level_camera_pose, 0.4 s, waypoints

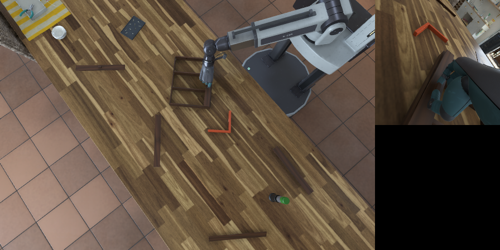R 103 1387 556, 1 100 2, -11 2 -99, 0, tips 18 33 104, 18 62 104, 7 32 70, -8 29 64, -17 31 56. Base. Camera 1434, -2 98 21, 100 2 0
R526847389501600502489502401000t500500500i500500500m500500500r500500500l500500500 B500500500

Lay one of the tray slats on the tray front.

R526848389t500503498i501495497r500500499l500500501
